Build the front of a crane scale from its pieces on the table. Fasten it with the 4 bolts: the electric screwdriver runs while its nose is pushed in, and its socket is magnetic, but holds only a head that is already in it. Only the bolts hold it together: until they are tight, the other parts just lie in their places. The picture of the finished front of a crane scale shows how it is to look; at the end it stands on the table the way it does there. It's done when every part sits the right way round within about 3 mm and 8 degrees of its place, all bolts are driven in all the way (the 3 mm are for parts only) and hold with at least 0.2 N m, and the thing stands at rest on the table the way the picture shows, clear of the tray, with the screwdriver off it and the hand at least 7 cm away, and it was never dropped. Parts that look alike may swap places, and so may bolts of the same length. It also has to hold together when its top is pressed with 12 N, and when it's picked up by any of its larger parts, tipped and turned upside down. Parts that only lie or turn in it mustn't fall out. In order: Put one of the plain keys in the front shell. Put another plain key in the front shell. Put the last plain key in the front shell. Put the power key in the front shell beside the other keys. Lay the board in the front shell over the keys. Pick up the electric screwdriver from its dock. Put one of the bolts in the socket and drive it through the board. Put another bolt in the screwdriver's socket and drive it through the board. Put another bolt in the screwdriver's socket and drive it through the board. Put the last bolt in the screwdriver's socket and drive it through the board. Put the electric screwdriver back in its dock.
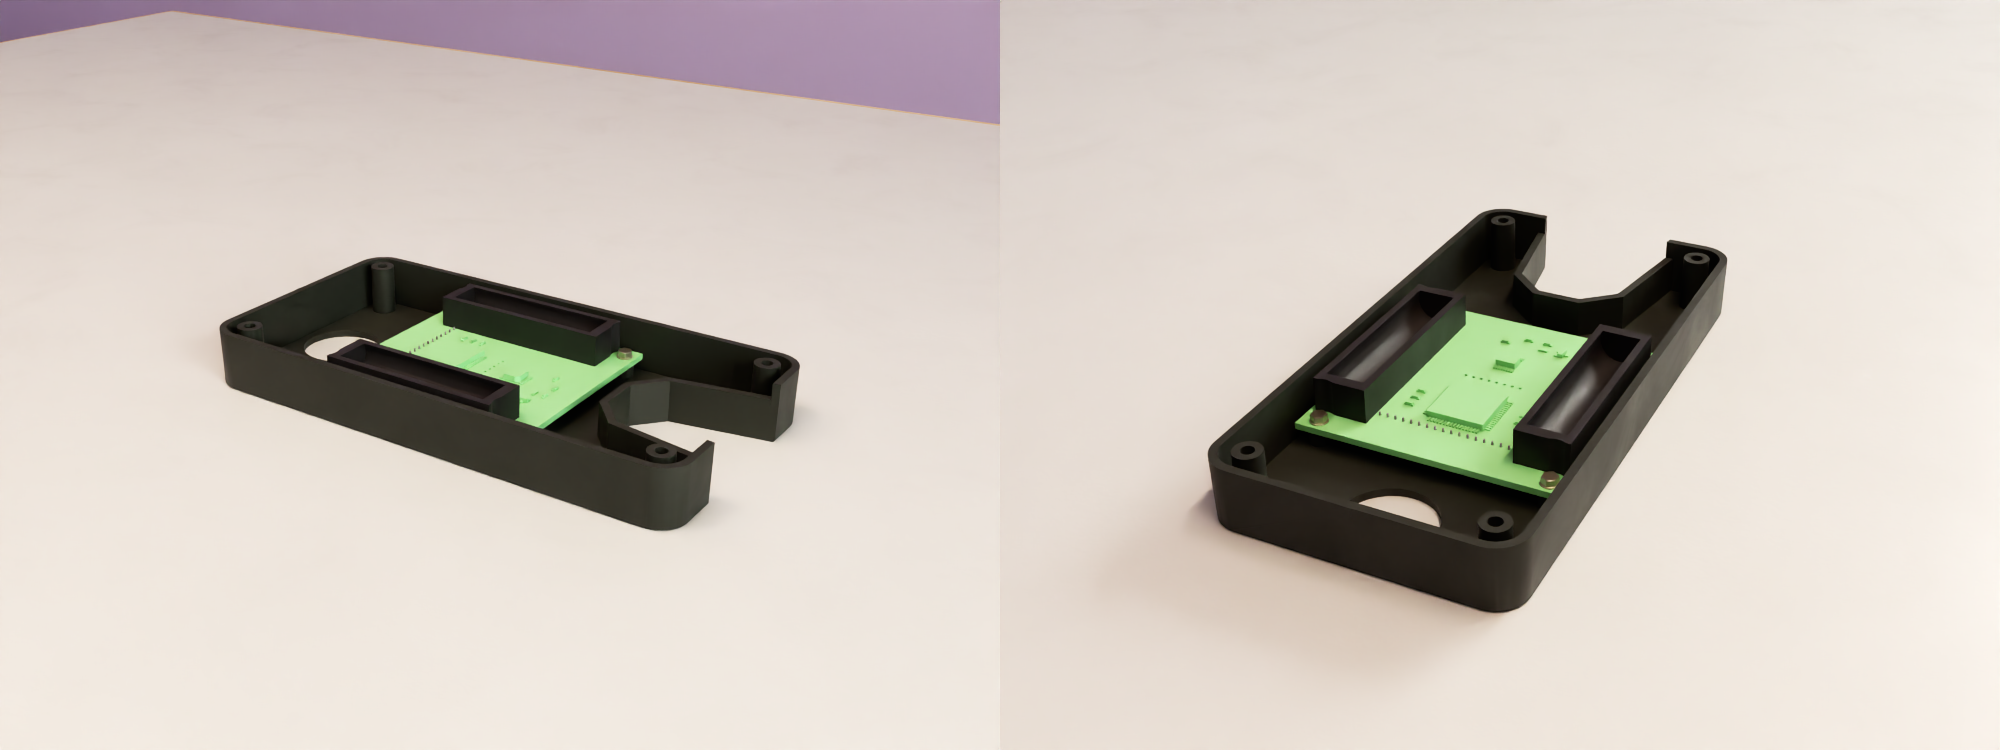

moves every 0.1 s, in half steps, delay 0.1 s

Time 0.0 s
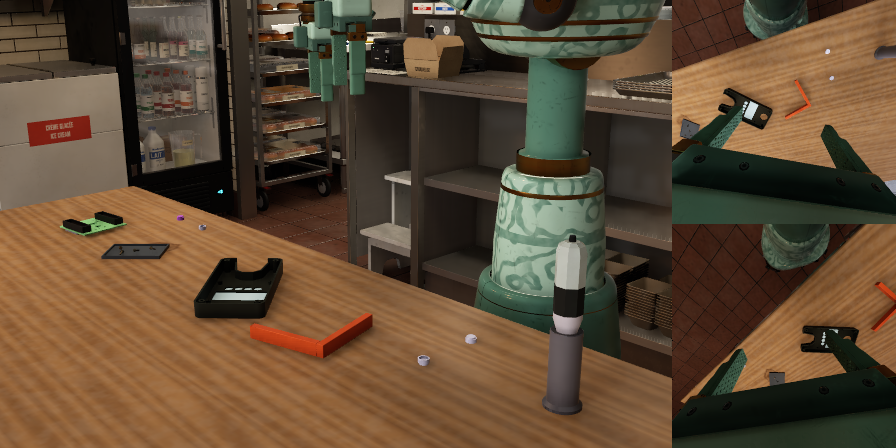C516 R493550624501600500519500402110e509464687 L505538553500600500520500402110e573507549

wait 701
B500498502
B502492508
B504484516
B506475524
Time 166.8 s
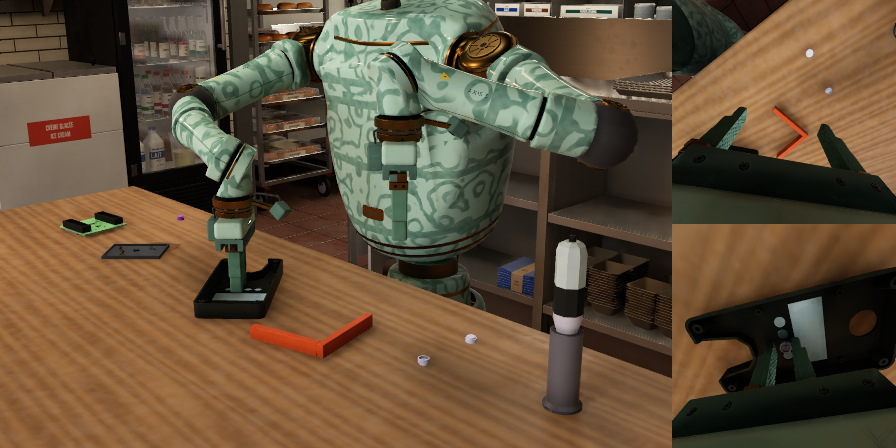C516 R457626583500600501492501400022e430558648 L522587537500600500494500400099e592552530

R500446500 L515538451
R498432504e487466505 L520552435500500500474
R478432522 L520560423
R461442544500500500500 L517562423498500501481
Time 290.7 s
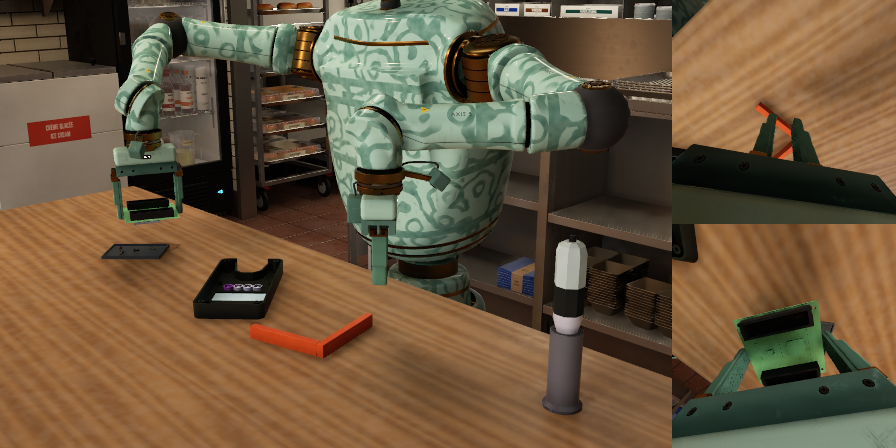C516 R410606630500600500405500470099e412526696 L515603529500600500492500400022e588546528

R569500424499452498500
R568500423499454498500e516494414
R568500423500454500500
R569496424500454500500
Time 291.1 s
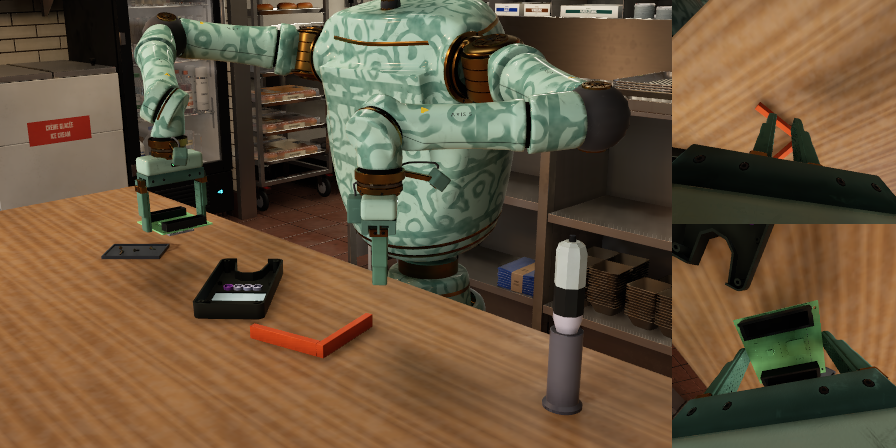C516 R427607612501600500424501436099e414525678 L515603529500600500492500400022e588546528

R568496427497454499500
R567496425497452499500
R566498424498452501500
R569500424500454500500
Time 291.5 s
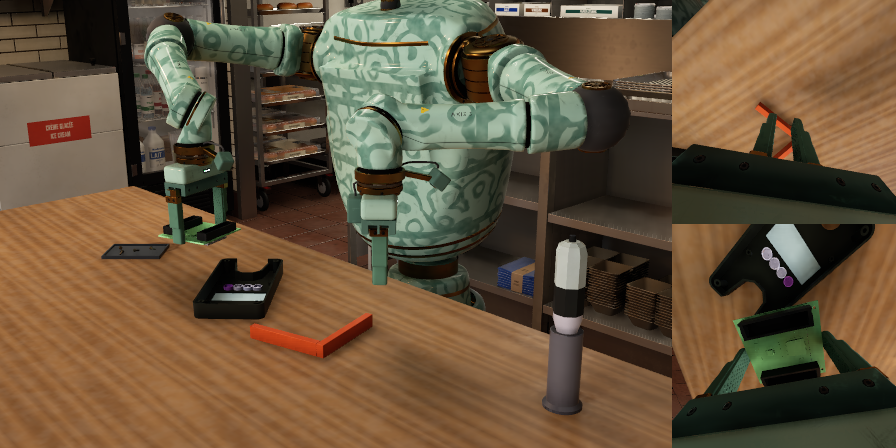C516 R440606598501600500447501415099e421525660 L515603529499600500492500400022e588546528

R568506427500454500500
R561512431497458499500
R551524444497466499500
R530540468498478501500
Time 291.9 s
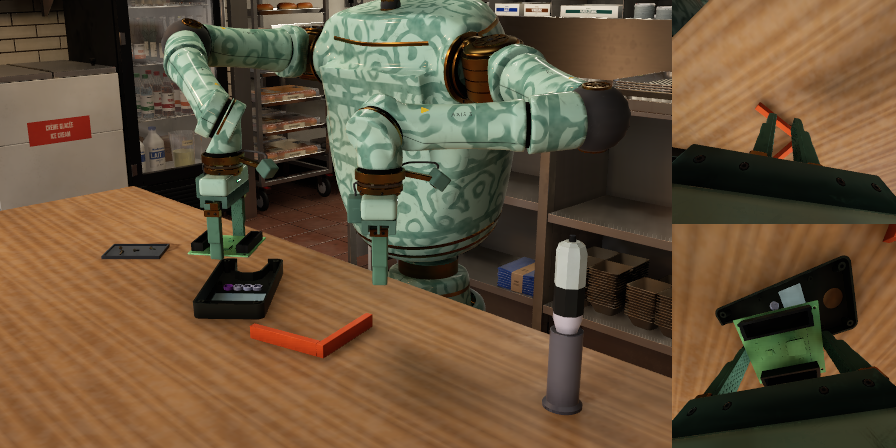C516 R454607582501600501479501402099e432528643 L515603529499600500492500400022e588546528

R510550489
R500546500
R498532501
R498514501500500500500
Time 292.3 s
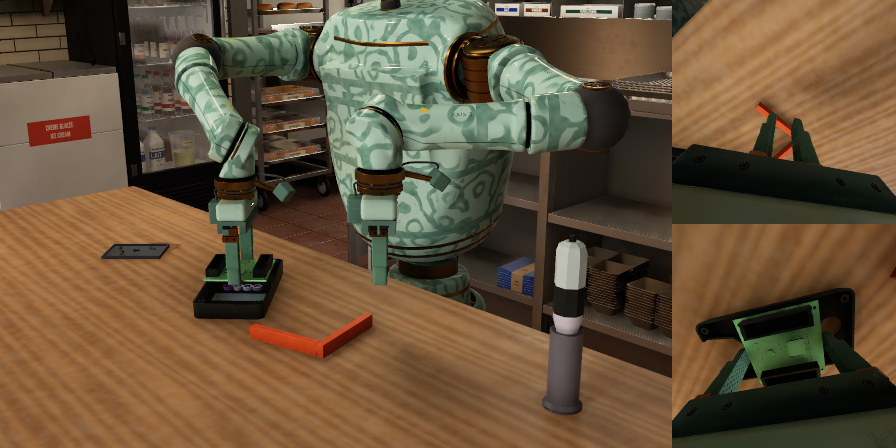C516 R459617576501600500492500400099e436535638 L515603529499600500492500400022e588546528

hold
hold
hold
hold
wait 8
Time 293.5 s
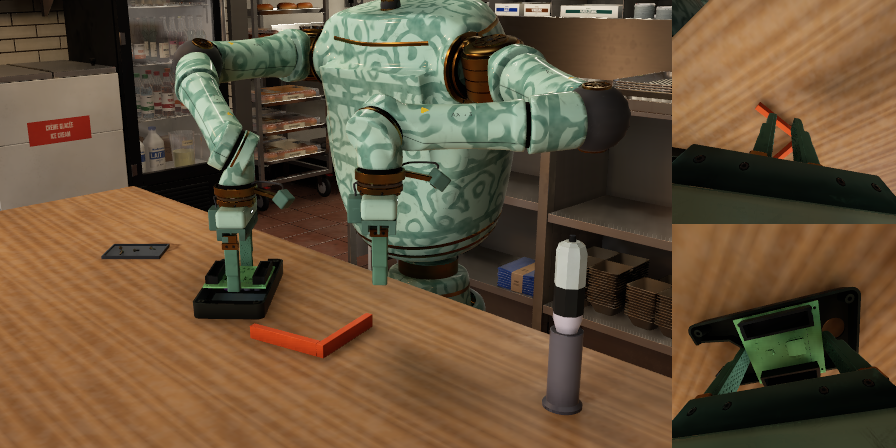C516 R459619576501600500492501400099e436536638 L515603529499600500492500400022e588546528

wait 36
R500502500
R500506500499500498500
R500508500
R500510500
R503510501
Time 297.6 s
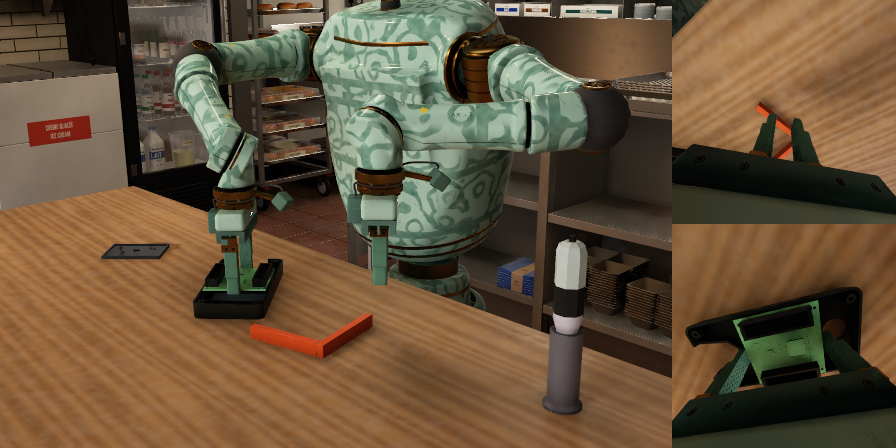C516 R459620575502600500492500400099e436537638 L515603529499600500492500400022e588546528

R503510501
R501510502
R499510503
R498508501
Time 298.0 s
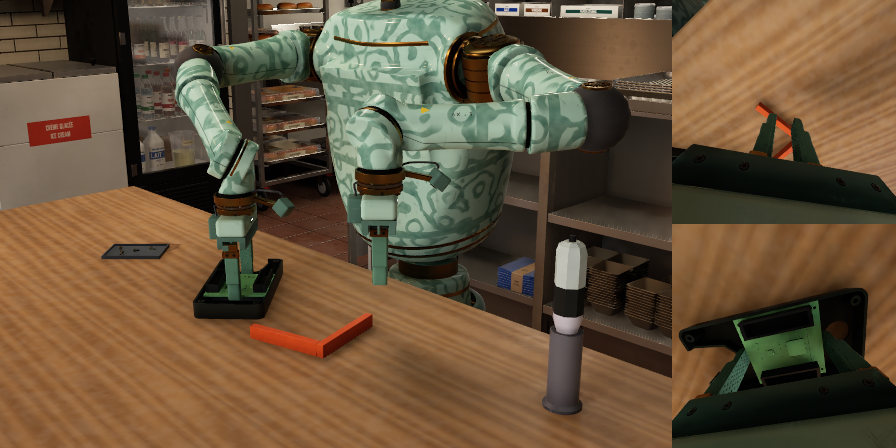C516 R459623575502600500492500400099e436539637 L515603529499600500492500400022e588546528

R498508501
R500506500
R500504500
R500502500
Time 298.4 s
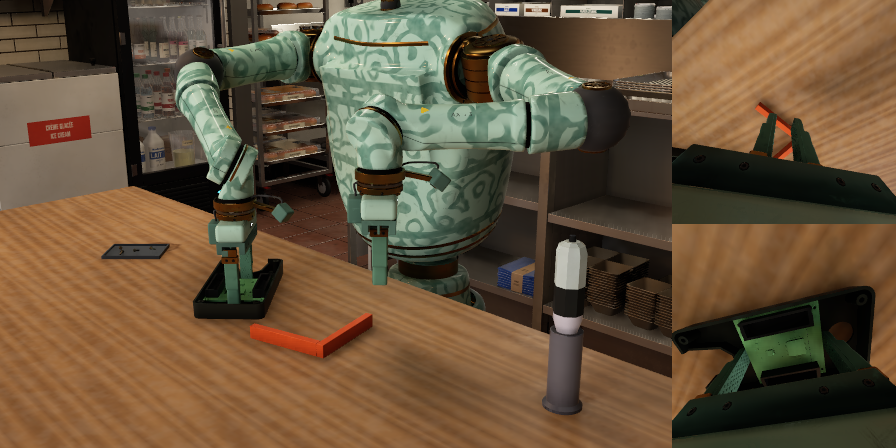C516 R459625576501600500492500400099e437540637 L515603529499600500492500400022e588546528

R500502500
hold
hold
hold
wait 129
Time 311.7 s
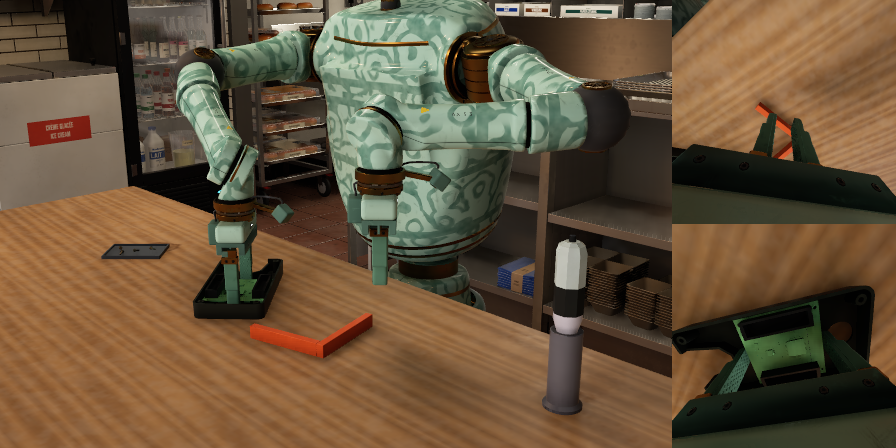C516 R459625575501600500492500400099e437540637 L515603529499600500492500400022e588546528

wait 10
R503502501499500498514
R503502501499500498506
R501502502
hold
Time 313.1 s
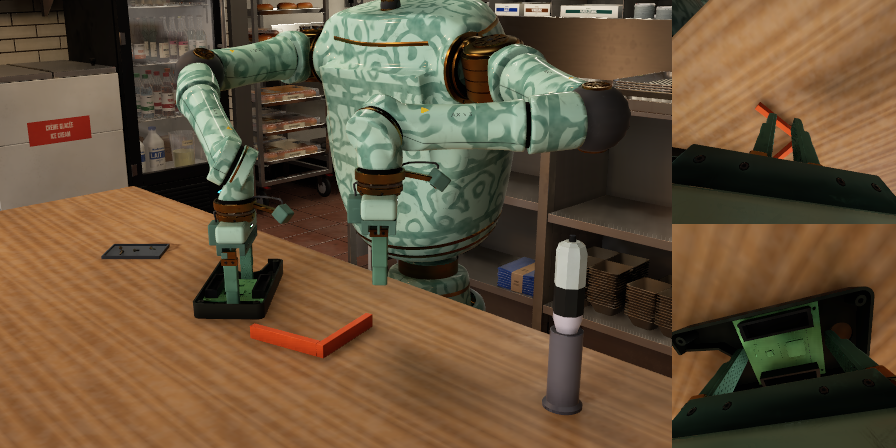C516 R459626575501600500492500400105e437540637 L515603529499600500492500400022e588546528

R501490502 L503494494
R501476502 L507488480
R500462500 L513476460
R500452500 L520464439
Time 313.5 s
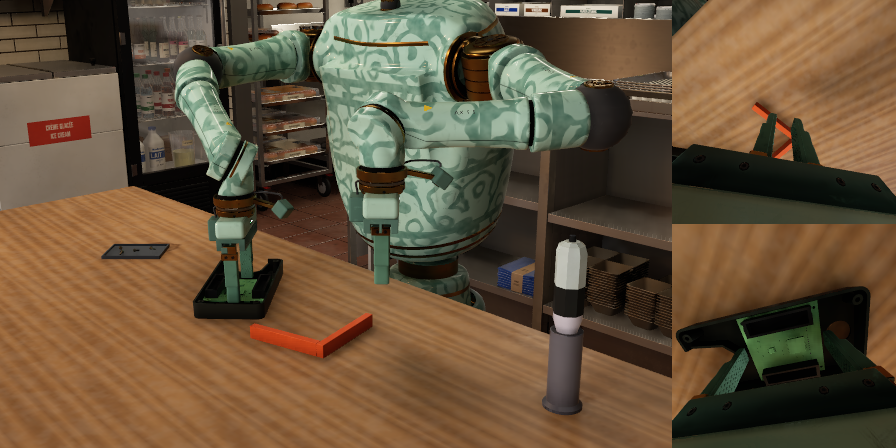C516 R459623575502600500492500400105e436539638 L516602526499600500492500400022e588546528

R497438506 L525454429
R490424515 L530450424
R474432531 L532448425499500498503
R453460554 L535446426
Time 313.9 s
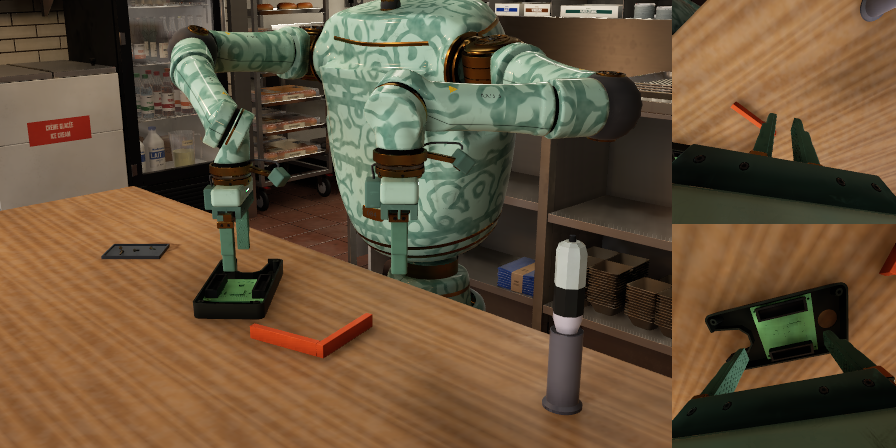C516 R457609577501600499492499400105e434530640 L521592510499600500492500400022e592542529

R435482571 L541444427500500500516
R429490577 L548442432
R429494580 L558440438497500499513
R429496580 L567440444
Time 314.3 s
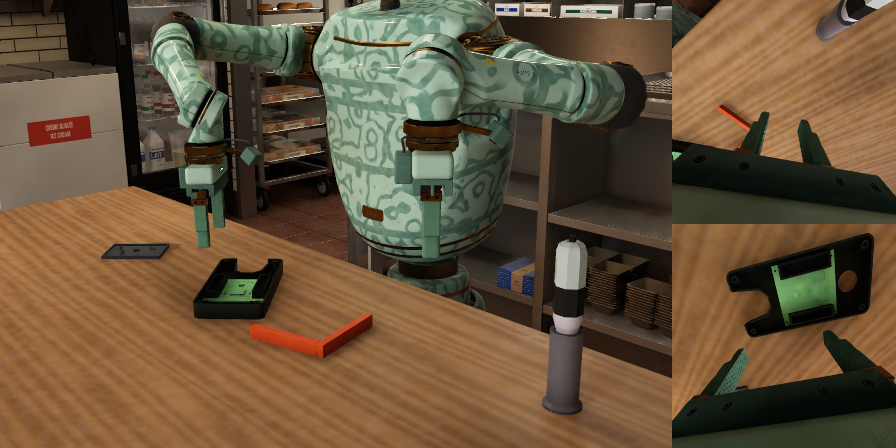C516 R444605592502600499492499400105e424524654 L531580495499600501492501400054e593539529

R428498578 L572444453
R426498579 L573448462
R424500580 L576448467
R426502579 L577446473
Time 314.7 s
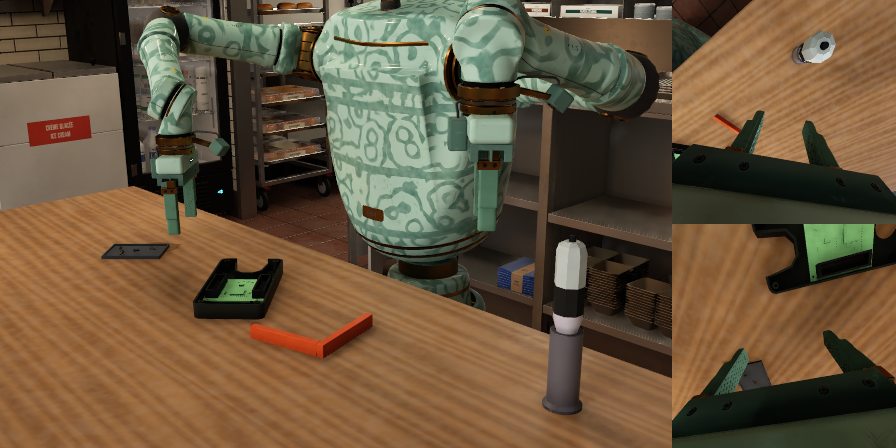C516 R430604606502600499492499400105e416522672 L544570486499600500492500400054e598536531

R426500576 L579448476500498500505
R427496573501502502500 L585452478
R429496572 L573476482499500498497
R431500571 L549516489
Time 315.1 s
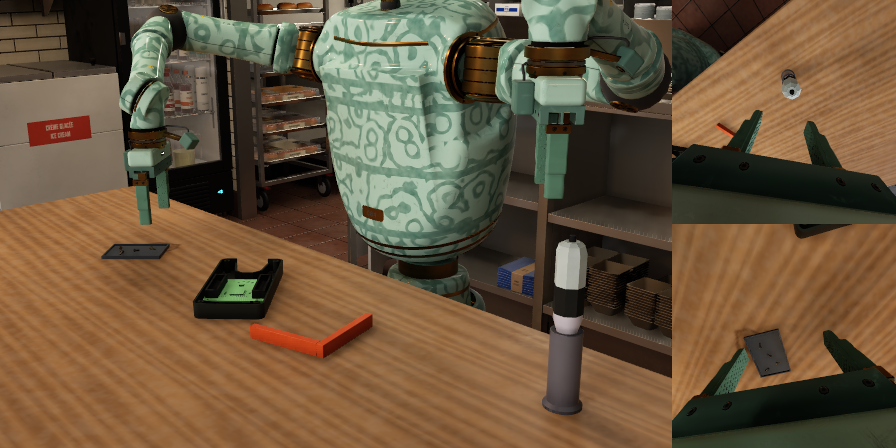C516 R414604622502600499492499400105e413522690 L561559481499600500493500400059e602533533

R442504562 L525540495
R458504546 L511542498
R476500526 L503528501
L501514502
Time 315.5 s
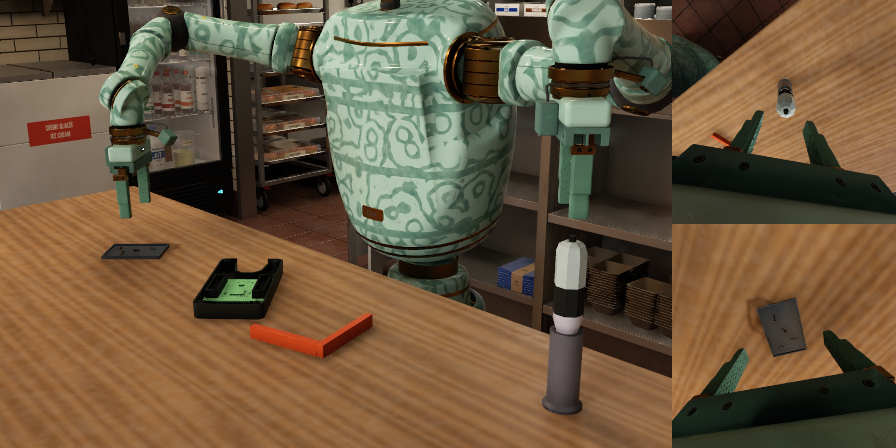C516 R401605636501600499491499400105e412523702 L568565479500600500493500400056e606535535

hold
hold
R501500502
hold
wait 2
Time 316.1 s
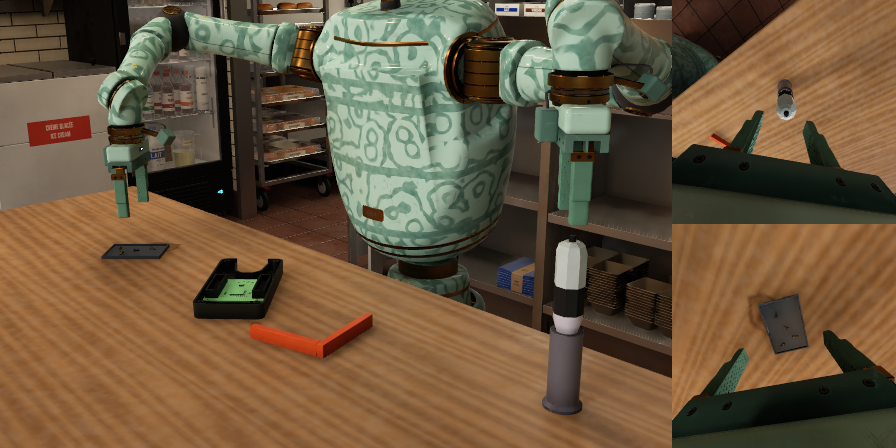C516 R401605636501600500491500400105e412523703 L568566479500600500492500400056e607535536

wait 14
L502502499500500500497
L503518498500502500500
L504536495500504500497
L505550497500504500500
L503558498500504500500
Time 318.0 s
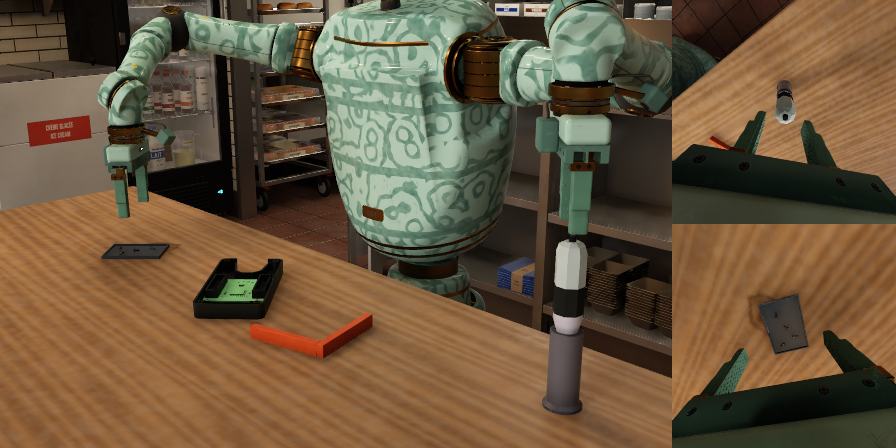C516 R401605636501600500491500400105e412523703 L568570479500600500491500400050e608536536

L502562499
L500562500
L501552502
L501540502
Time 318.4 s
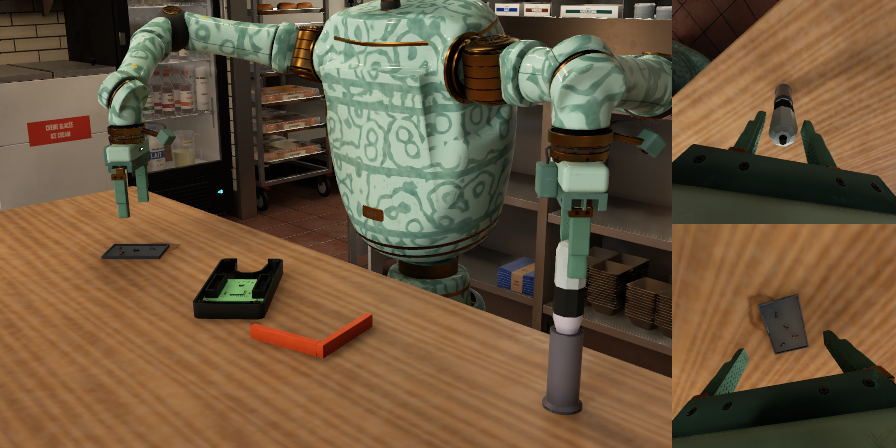C516 R401605636501600500491500400105e412523703 L569584478500600500489500401050e610537537

L500528500
L499520498
L500510500
L501502502
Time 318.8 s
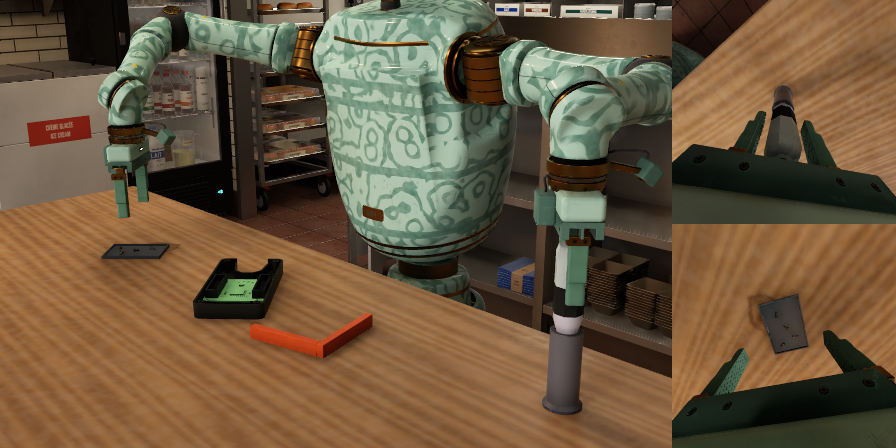C516 R401605636501600500491500400105e412523703 L568591478500600500489500401050e610538537

hold
hold
hold
L500500500500500500460
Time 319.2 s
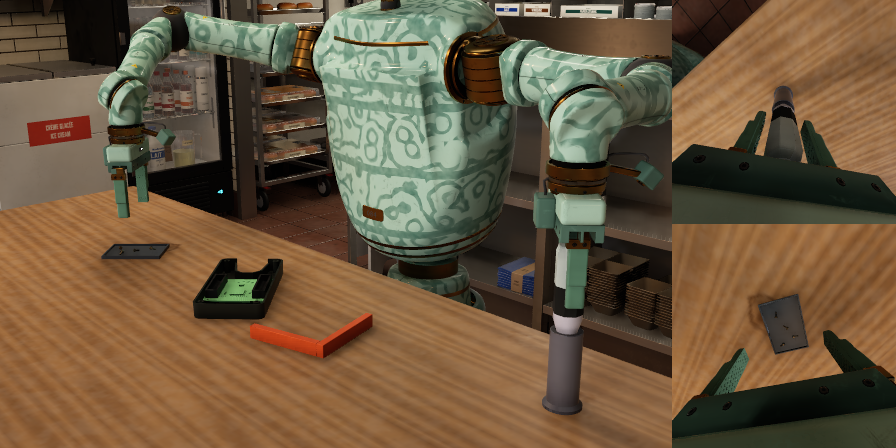C516 R401605636501600500491500400105e412523703 L568591478500600500489500401050e610538538

L500498500500500500460
L500500500500500500490
L500500500500500500490
L500500500498500501490
hold
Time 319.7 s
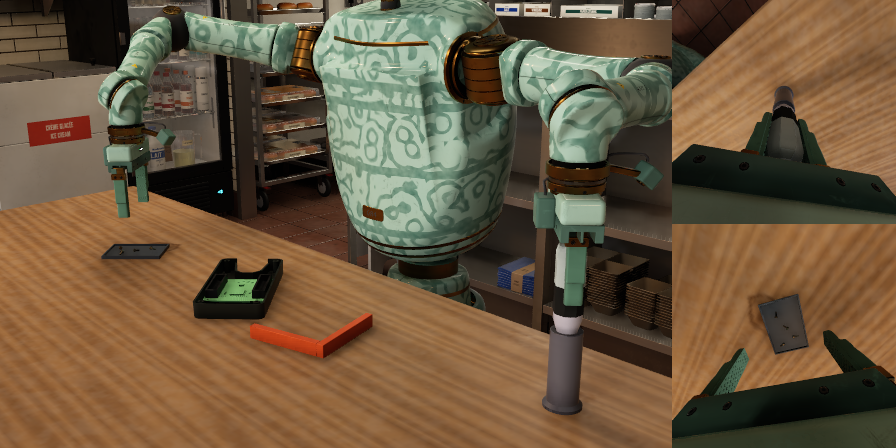C516 R401605636501600499491500400105e412523703 L568591478500600501489501401033e610538537

hold
hold
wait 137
R500498500500500500496 L500498500
R503498501500508500500 L500484500
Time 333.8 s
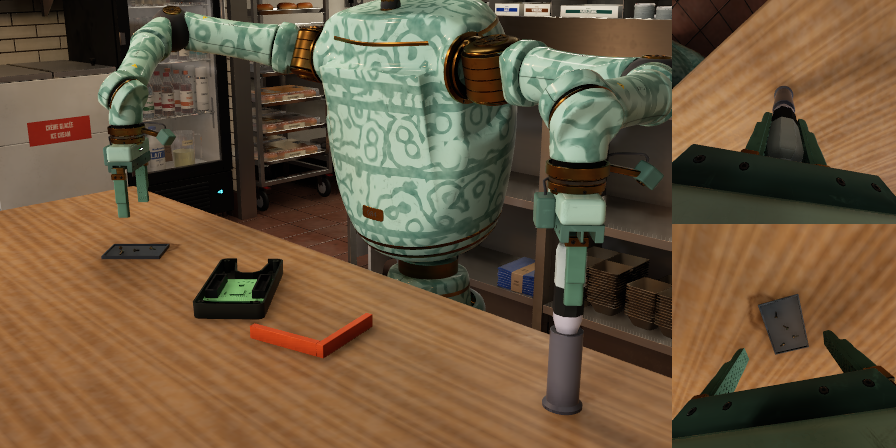C516 R401604636501600499491500400105e412523703 L568591478500600500489500401033e610538538

R505500501500520500491 L501468502
R504502502500536500500 L499452503500500500500
R502504503500548500490 L497440502
R501506502500556500500e499502498 L497426499
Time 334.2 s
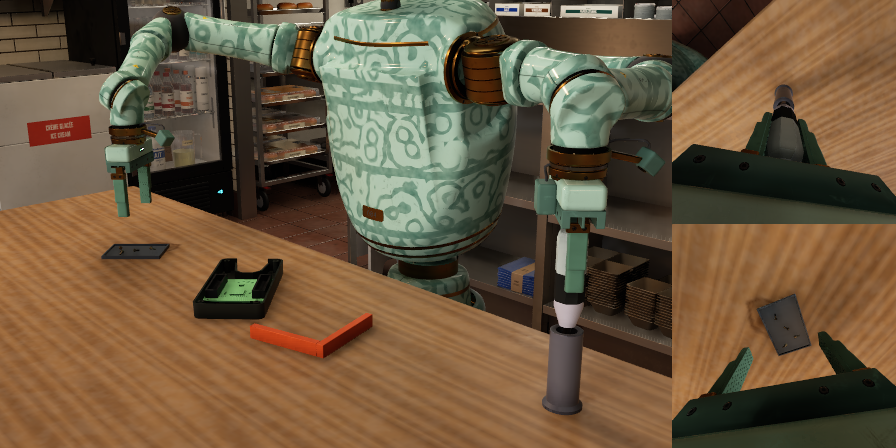C516 R402605636501600500481500402092e412524703 L569587478500600500489500401033e610538538

R501508502500562500490 L502414499e486488492
R501506502500564500500 L501402502
R499504503500564500490 L497394506499500503500
R500508504500564500500 L483396515493496509500
